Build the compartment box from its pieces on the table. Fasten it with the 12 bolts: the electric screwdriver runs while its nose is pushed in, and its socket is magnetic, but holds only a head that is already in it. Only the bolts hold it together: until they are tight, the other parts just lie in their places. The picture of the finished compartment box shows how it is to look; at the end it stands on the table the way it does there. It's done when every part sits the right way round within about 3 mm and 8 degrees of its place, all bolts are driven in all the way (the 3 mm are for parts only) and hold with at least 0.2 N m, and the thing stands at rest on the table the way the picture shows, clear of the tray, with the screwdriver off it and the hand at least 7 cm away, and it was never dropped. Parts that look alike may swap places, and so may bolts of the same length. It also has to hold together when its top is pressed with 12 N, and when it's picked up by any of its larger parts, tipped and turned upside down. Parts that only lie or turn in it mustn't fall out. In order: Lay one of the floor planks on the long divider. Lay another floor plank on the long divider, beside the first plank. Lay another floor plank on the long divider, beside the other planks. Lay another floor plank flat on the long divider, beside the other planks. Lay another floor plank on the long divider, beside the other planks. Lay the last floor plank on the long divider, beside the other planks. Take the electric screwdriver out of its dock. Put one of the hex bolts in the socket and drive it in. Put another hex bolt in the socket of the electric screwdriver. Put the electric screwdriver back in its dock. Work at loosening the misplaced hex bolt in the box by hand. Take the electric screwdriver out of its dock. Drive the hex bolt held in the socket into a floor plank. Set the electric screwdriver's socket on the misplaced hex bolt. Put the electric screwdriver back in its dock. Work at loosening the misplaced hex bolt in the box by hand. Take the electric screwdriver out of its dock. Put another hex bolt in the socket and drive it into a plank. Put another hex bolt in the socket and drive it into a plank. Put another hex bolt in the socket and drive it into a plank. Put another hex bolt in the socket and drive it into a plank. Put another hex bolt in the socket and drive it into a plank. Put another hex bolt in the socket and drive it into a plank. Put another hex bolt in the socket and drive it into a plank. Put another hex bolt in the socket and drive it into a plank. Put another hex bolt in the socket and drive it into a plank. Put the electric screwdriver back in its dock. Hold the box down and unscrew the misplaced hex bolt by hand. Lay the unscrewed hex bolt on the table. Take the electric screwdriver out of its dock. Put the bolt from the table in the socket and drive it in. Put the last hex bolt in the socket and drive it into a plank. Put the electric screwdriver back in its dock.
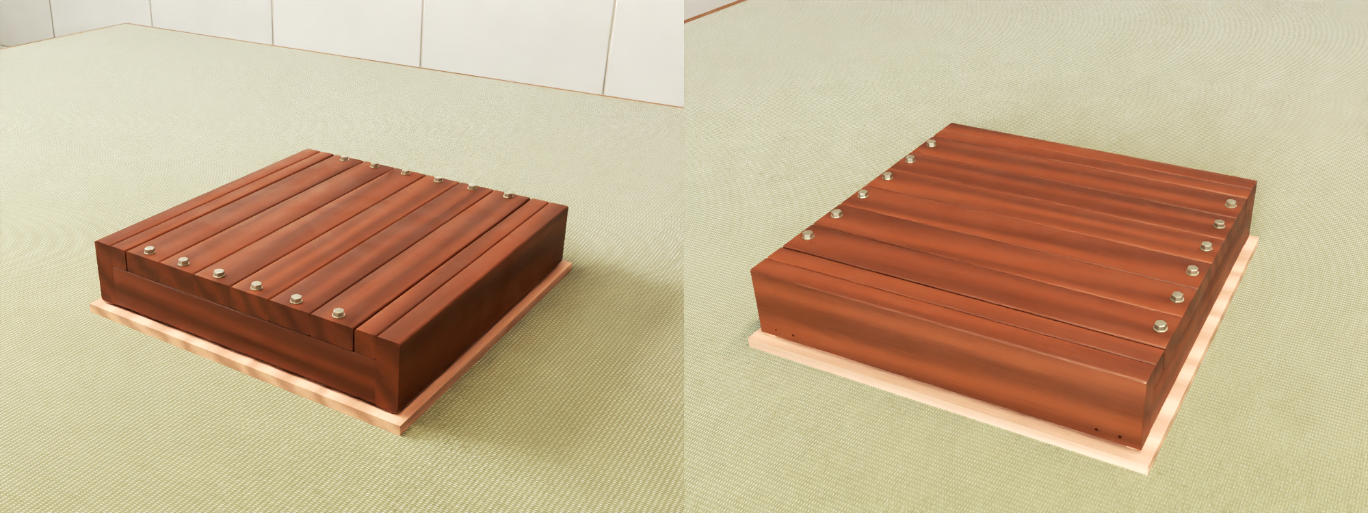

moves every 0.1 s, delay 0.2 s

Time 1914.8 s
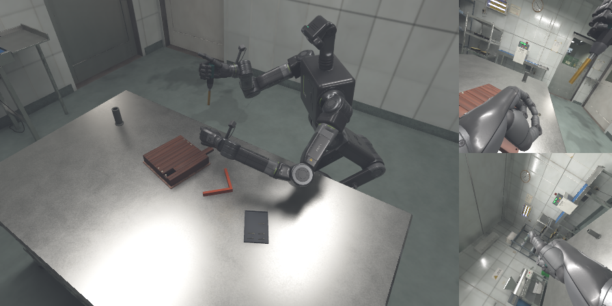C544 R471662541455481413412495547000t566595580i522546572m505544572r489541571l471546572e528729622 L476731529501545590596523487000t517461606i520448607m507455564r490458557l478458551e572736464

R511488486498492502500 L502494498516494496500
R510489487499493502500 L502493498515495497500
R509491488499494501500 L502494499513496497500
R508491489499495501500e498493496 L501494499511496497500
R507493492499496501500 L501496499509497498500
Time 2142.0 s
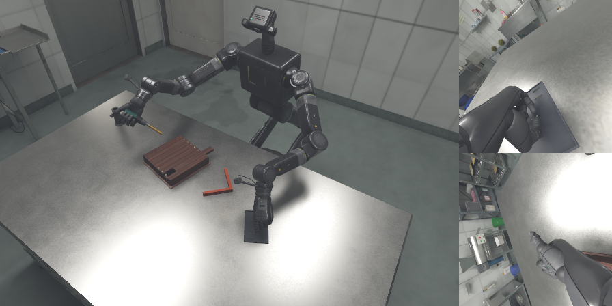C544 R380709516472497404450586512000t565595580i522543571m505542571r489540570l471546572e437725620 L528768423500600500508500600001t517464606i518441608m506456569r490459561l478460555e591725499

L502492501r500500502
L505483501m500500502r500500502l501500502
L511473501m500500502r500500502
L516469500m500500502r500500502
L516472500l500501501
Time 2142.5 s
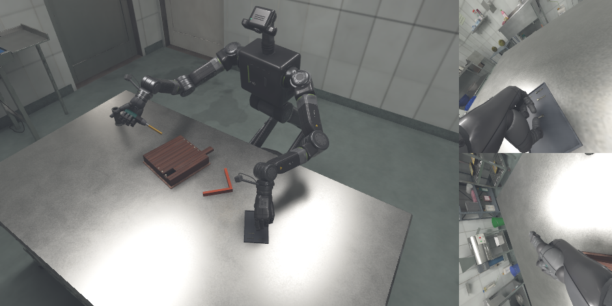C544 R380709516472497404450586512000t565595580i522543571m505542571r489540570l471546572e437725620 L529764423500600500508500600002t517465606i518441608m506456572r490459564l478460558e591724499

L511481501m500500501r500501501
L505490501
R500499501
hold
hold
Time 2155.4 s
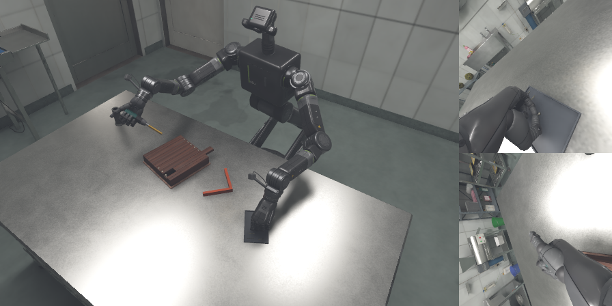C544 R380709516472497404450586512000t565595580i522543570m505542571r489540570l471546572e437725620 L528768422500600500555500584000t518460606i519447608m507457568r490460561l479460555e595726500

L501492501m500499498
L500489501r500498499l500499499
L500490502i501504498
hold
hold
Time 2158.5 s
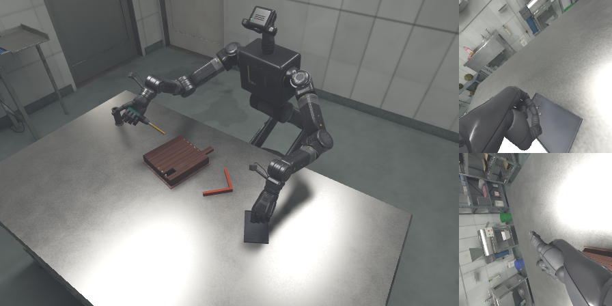C544 R387702512479491403441581505000t565595580i522543570m505542571r489540570l471546572e438725618 L527755423498600502556499583000t518460606i519447608m507456565r490457557l478458552e596722499

R525474488496494510500 L481485521510504510500
R527474488496494510500 L480488523511504511500
R529476487496493510500 L481489523512504512500
R531476487496493511500e502497494 L481489523512505512500
R530477489496494511500 L480489523511505512500
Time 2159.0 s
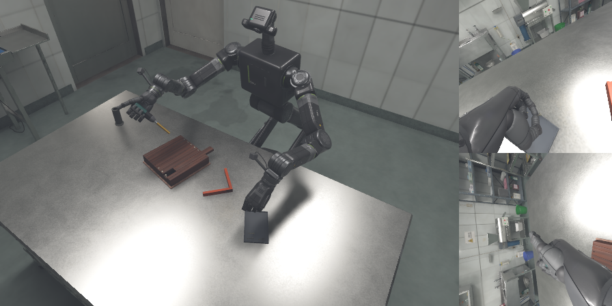C544 R400690505491481402428569493000t565595580i522543570m505542571r489540570l471546572e439725616 L518748433482596519562496579000t517460606i519448608m507456565r490457557l478458552e594722498

R529477490496494510500 L480489522511505512500
R530477489496493510500 L480488522512505512500
R531478489496493511500 L479489523512505512500
R531479491497493511500e502495494 L480490523511505512500
R532479492496493510500 L480490523512505512500
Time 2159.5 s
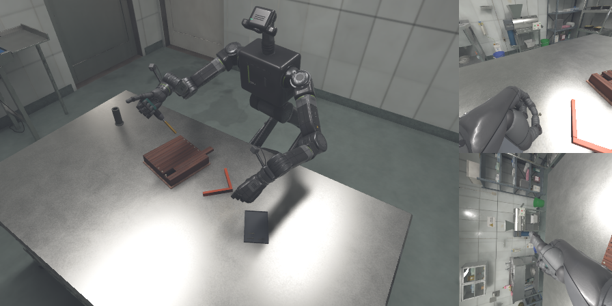C544 R416679498507474404417553480000t565595580i522543570m505542571r489540570l471546572e441724612 L507742444465584540569495572000t517460606i519448608m507456565r490457557l478458552e590725499

R532479493496494510500 L480490523512504511500
R532481493496494510500e503495493 L479490523512504511500
R533481493496493511500 L478490523511505512500
R533482493496493511500 L478490523511505513500
R532484494497493511500 L480490523511505512500e488509505
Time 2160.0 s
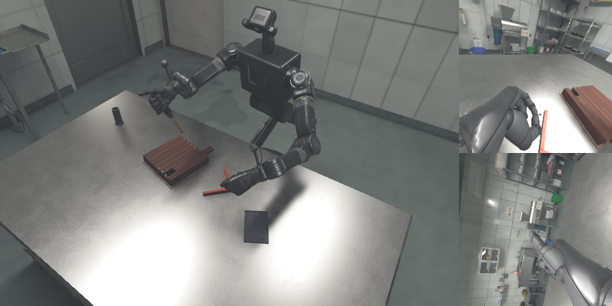C544 R433669493523470408412534467000t565595580i522543570m505542571r489540570l471546572e442722608 L495738456453565559576496565000t517460606i519448608m507456565r490457557l478458552e585729501

R533484495497494511500 L480491523512505512500
R534484495496494511500e502493493 L479491523512505512500
R534485495496493510500 L479492524511504512500
R532486496496493510500 L479491524511504511500
R533487497496494510500 L479491524511504511500
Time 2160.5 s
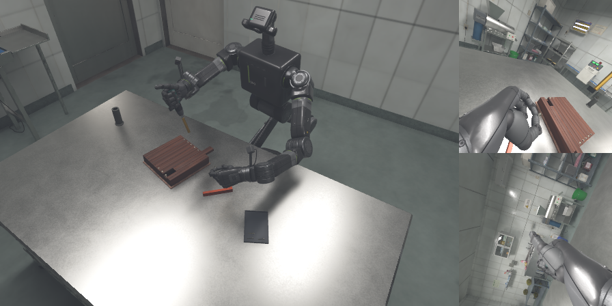C544 R451661490540470413412514455000t565595580i522543570m505542571r489540570l471546572e444719604 L484733468447540575582501557000t517460606i519448608m507456565r490457557l478458552e578735504

R533487498496494511500 L478490524511505512500i500504497
R531489498497494510500e501490495 L481491522510504511500
R526490500497495509500 L485492519509503509500i501504497
R521492500498496507500 L489494514506502506500
R518494500498496506500 L492496510504502504500
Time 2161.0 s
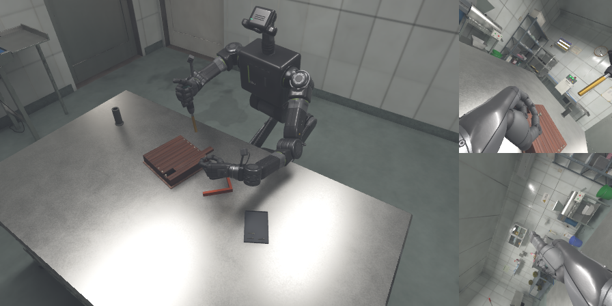C544 R468656488554472420417495445000t565595580i522543570m505542571r489540570l471546572e446716601 L473728479448515584585507552000t517460606i519448608m507456565r490457557l478458552e568741510

R515495500499497505500 L496497506
R511496500499498504500
R506496501 L500498501500500500500
hold
hold
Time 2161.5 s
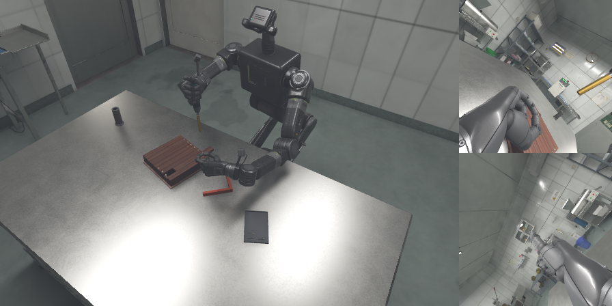C544 R476654487560475424420486441000t565595580i522543570m505542571r489540570l471546572e446714599 L470727483449508586586509550000t517460606i519448608m507456565r490457557l478458552e565743512

hold
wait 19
Lt501498499
hold
Lt500498499
hold
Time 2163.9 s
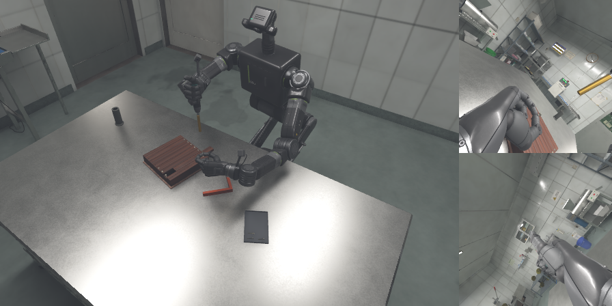C544 R476654487560475424420486441000t565595580i522543570m505542571r489540570l471546572e446714599 L470727482449507586586509550000t518460606i519448608m507456565r490457557l478458552e565742512

R500500501500501500500 L500498502
R499503499500505499500 L500497502
R497506497501510498500e515515490 L500495503
R496509495501513496500 L500494503
R495510495501515495500e523518487 L500495503
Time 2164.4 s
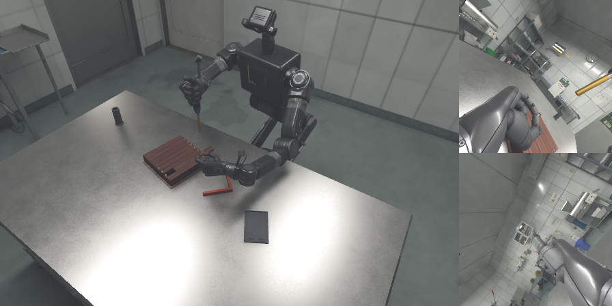C544 R475655487558475423419486443000t565595580i522543570m505542571r489540570l471546572e448715598 L470726483449507586586509550000t518460606i519448608m507456565r490457557l478458552e565742512

R495512495501516495500e520513489 L500496502
R494511497501517496500e516507490 L500496502
R494513497501517496500e514504491
R494512497500516495500e511500491
R494513497500516495500e509496491
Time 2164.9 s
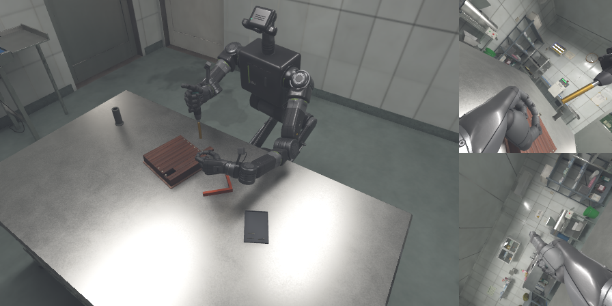C544 R472661483534473410406494466000t565595580i522543570m505542571r489540570l471546572e458723592 L470725483449507586586509550000t518460606i519448608m507456565r490457557l478458552e565742512

R494513497501515496500e508494492
R496511498501512497500e507494493
R498510498501508497500e505495495
R499507499500505498500e501496497
R500503500
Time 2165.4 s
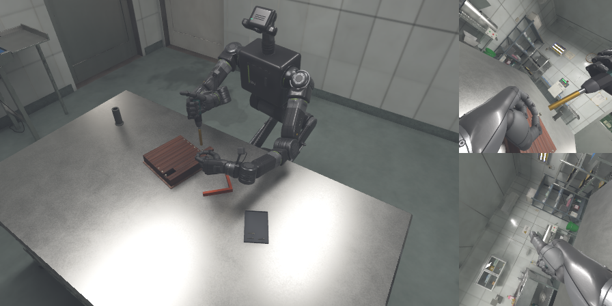C544 R468669481506472404400502493000t565595580i522543570m505542571r489540570l471546572e462722588 L470724483449507586586509550000t518460606i519448608m507456565r490457557l478458552e565742512

hold
R500499502501500500500
R500498502
hold
hold
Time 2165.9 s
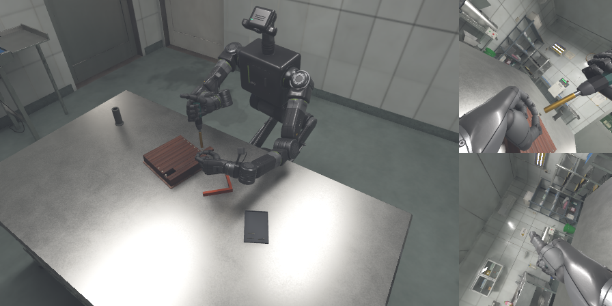C544 R467671480503472404400503496000t565595580i522543570m505542571r489540570l471546572e463721588 L470724483449507586586509550000t518460606i519448608m507456565r490457557l478458552e565743512

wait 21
L500496501
L500494501
L500493502500501500500
L500494502
L499495502
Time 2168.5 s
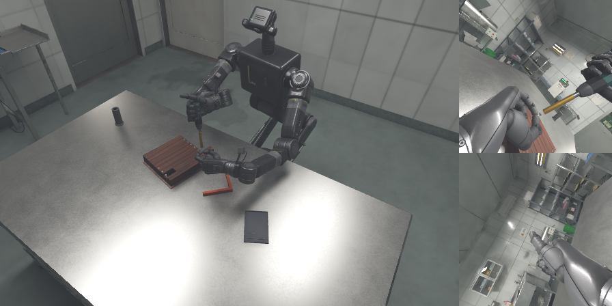C544 R467671480503472404400503496000t565595580i522543570m505542571r489540570l471546572e463721588 L470723483449507586586509550000t518460606i519448608m507456565r490457557l478458552e565742512

hold
L500497502
hold
hold
hold
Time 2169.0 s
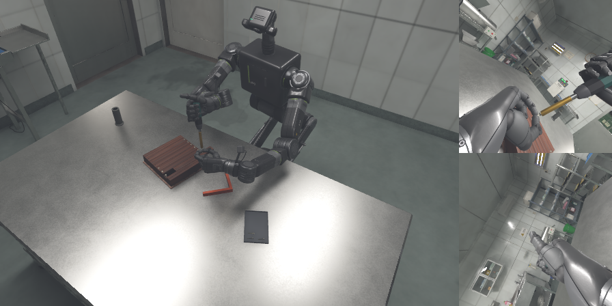C544 R467671480503472404400503496000t565595580i522543570m505542571r489540570l471546572e463721588 L470722483450507586586509550000t518460606i519448608m507456565r490457557l478458552e564741512

L500499502
hold
L500497502
L501496503
L501496503
L500497502
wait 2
L500500501
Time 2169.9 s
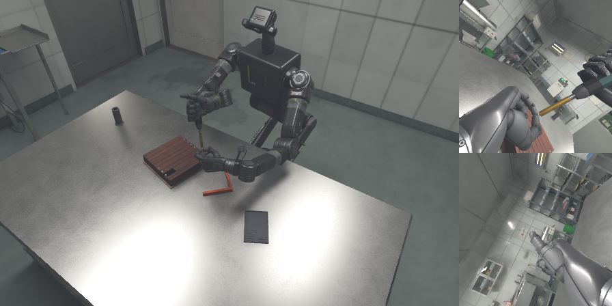C544 R467671480503472404400503496000t565595580i522543570m505542571r489540570l471546572e463721588 L470721484450507586586509550000t517460606i519448608m507456565r490457557l478458552e565742511

L500501501
L501504500
L501507499
L501509498
L501509498
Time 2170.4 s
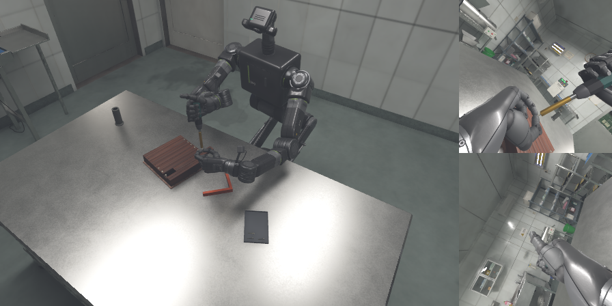C544 R467671480503472404400503496000t565595580i522543570m505542571r489540570l471546572e463721588 L470722483450507586586509550000t518460606i519448608m507456565r490457557l478458552e564741512

L502508499
L502505500t500496498i500502499
L501503501
hold
hold
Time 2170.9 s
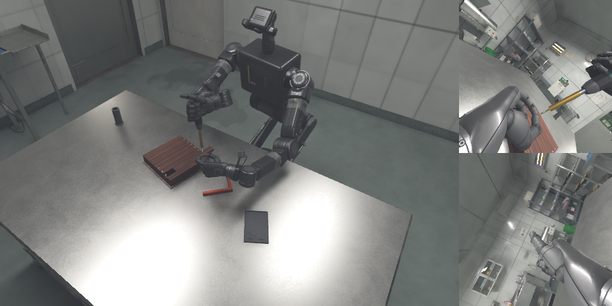C544 R467671480503472404400503496000t565595580i522543570m505542571r489540570l471546572e463721588 L470727482450507586586509550000t517459606i519449607m507456565r490457557l478458552e564742512

Lt501497498
hold
hold
hold
hold
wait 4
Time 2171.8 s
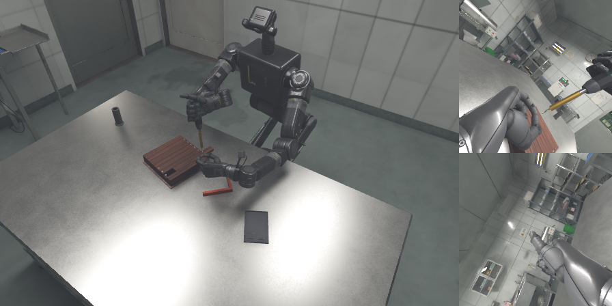C544 R467671480503472404400503496000t565595580i522543570m505542571r489540570l471546572e463721588 L470727482450507586586509550000t517459606i519449607m507456565r490457557l478458552e564742512

hold
hold
hold
hold
hold
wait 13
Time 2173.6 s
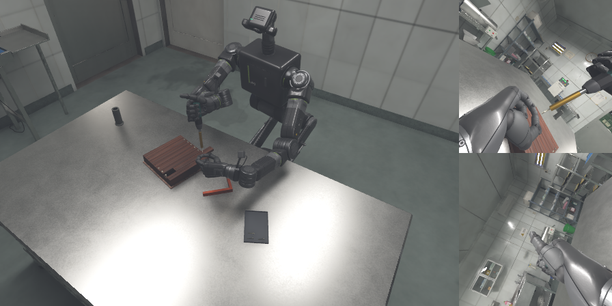C544 R467671480503472404400503496000t565595580i522543570m505542571r489540570l471546572e463721588 L470727482450507586586509550000t517459606i519449607m507456565r490457557l478458552e564742512

hold
hold
hold
hold
hold
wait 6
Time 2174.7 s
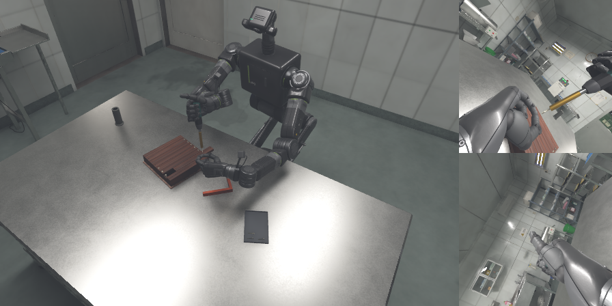C544 R467671480503472404400503496000t565595580i522543570m505542571r489540570l471546572e463721588 L470727482450507586586509550000t517459606i519449607m507456565r490457557l478458552e564742512

hold
hold
hold
hold
hold
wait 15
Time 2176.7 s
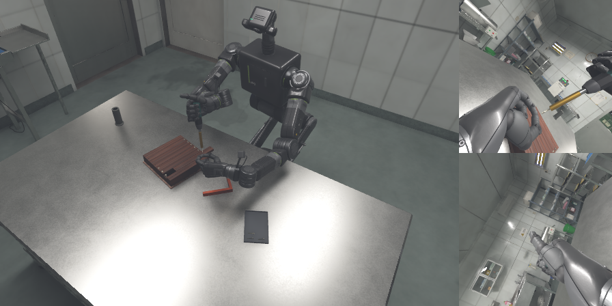C544 R467671480503472404400503496000t565595580i522543570m505542571r489540570l471546572e463721588 L470727482450507586586509550000t517459606i519449607m507456565r490457557l478458552e564742512

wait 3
R497500502e494495503 L503496502497499499500t500498499i500501499r500500501l501501500
R491502502502499501500e485490507 L508493502494498497500t500502500i499497500m500501503r500502503l500500501
R484505503503498501500e481491511 L514490502490498496500t500507501i499491501m500501507r500501503l501502505
R480508503503497501500 L517489502487497495500t500509501i499490501m500500505r500502506l500501504
R478508502504496501500 L520487502485497494500i499493501m500500503r500501505
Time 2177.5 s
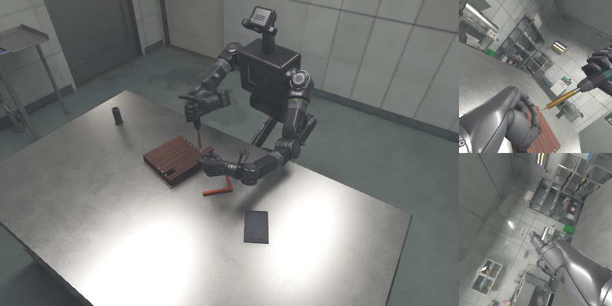C544 R465672480504474404400502496000t565595580i522543570m505542571r489540570l471546572e460719589 L472726482449513585586509551000t517460606i519447607m507457566r490459559l478459553e566742512

R476510501504496502500 L523486502484496493500t500503500m500500502r500501505l500500502
R474510501504496502500 L524484502484496493500m499500504r500500502
R473512501505497502500 L523485503484496493500m499500502r500500501l500500502
R472513502505497502500 L523485503483496492500m500500502
R473513502504496502500 L523486504483496492500
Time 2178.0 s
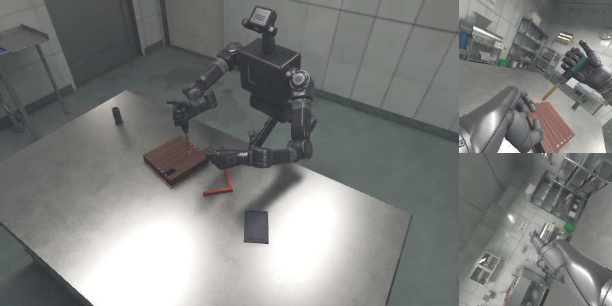C544 R453678480511480403401500489000t565595580i522543570m505542571r489540570l471546572e452719595 L483721482446541574584513553005t517468606i518438608m506457573r490460566l478460558e579740508

R473513502504496502500 L522486503484497493500l501501501
R473513502505496502500 L522486503484497493500
R473513502505496502500 L521485503483496493500e523482492
R473513503505496502500 L521484504483496493500
R474512503505496502500 L521485505483496493500
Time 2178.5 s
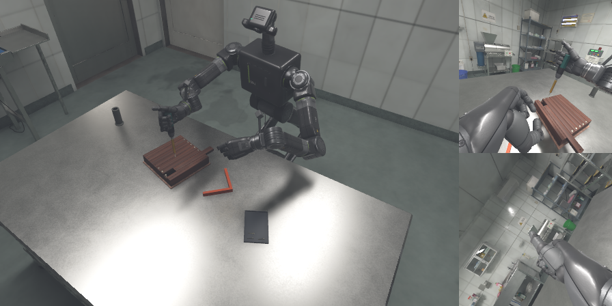C544 R439686480518488402402498482000t565595580i522543570m505542570r489540570l471546572e446720602 L495715482449567554582518555005t517468606i518438608m506457574r490460566l479461560e592734504

R474513502505496502500 L522485505483496492500
R475513502504497502500e496500505 L522486504483496492500
R478514502504497502500 L522486503484496493500
R481514502503497502500 L522487503484496493500
R484513503503498502500 L522487504484496492500
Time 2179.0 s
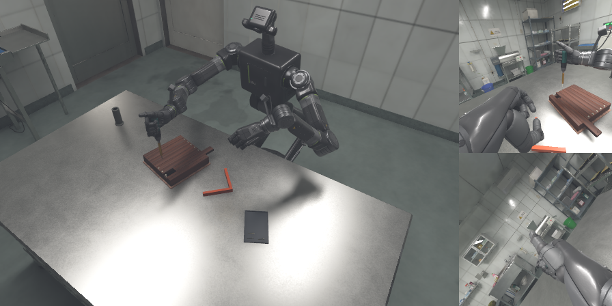C544 R426694480525495403403496476000t565595580i522543570m505542570r489540570l471546572e441718607 L507708482457586526580524555005t517468606i518438608m506457574r490460566l479461560e603725501

R489514503503498501500 L521487505483497492500
R493511502 L521487505483497493500
R496508502 L520488504485497493500
R498508502501500500500 L518489503487497494500
R499506502 L514492503490497495500
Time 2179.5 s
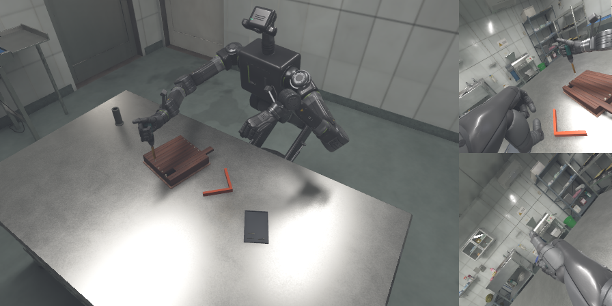C544 R420702480528499404404495472000t565595580i522543570m505542570r489540570l471546572e440718609 L518702483468595497580529552005t517468606i518438608m506457574r490460566l479461560e612717500

R499504501 L509494502493498497500
R500502501 L505496502496499498500
L502498502498500499500
hold
hold
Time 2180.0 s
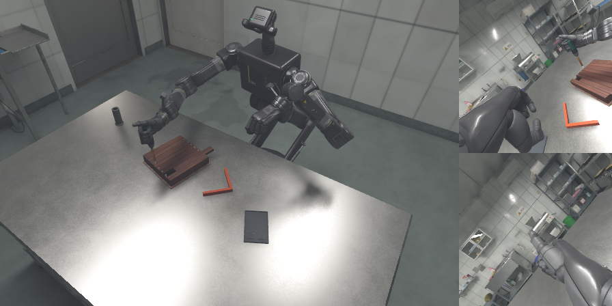C544 R419705480528500404404495472000t565595580i522543570m505542570r489540570l471546572e441720609 L524700483475595483580531551005t517468606i518438608m506457574r490460566l479461560e615712501

hold
hold
hold
hold
hold
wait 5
